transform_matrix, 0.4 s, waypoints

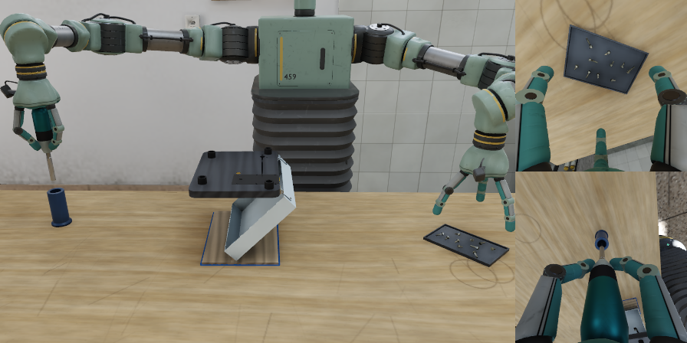R 475 -621 210, 0 0 -100, -64 77 0, 23, tips 0 -18 146, 19 12 146, -15 10 146. L 533 356 74, 0 0 -100, -1 -100 0, 142, tips 0 82 146, 71 -41 147, -71 -41 147. Base. Camera 1416 -90 515, -93 -4 -37, -4 100 -1
right matrix: -0.768 -0.640 0.001 0.475 -0.640 0.768 0.001 -0.621 -0.001 0.000 -1.000 0.210; gripper: 0.023; thumb: 0.000 -0.018 0.146; index: 0.019 0.012 0.146; middle: -0.015 0.010 0.146
left matrix: 1.000 -0.007 0.003 0.533 -0.007 -1.000 -0.002 0.356 0.003 0.002 -1.000 0.074; gripper: 0.142; thumb: 0.000 0.082 0.146; index: 0.071 -0.041 0.147; middle: -0.071 -0.041 0.147
base: 0.000 0.000 0.000

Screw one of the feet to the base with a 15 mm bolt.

right matrix: -0.768 -0.640 0.000 0.475 -0.640 0.768 0.000 -0.620 0.000 0.000 -1.000 0.211; gripper: 0.008; thumb: 0.001 0.005 0.133; index: -0.015 -0.007 0.120; middle: 0.016 -0.006 0.122
left matrix: 0.985 0.171 0.002 0.541 0.171 -0.985 0.000 0.354 0.002 0.001 -1.000 0.070; gripper: 0.125; thumb: 0.000 0.068 0.147; index: 0.059 -0.034 0.147; middle: -0.059 -0.034 0.147
